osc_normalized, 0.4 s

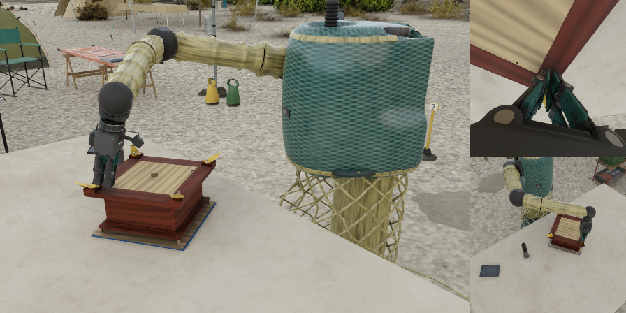R 816 203 174, 24 -11 -97, 39 92 -1, 6. Base. Camera 788 1321 661, -27 -89 -37, -96 30 -1

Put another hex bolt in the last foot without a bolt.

[0.002, -0.001, -0.024, 0.000, 0.000, 0.000, 0.99, 0.000, 0.000, 0.000]
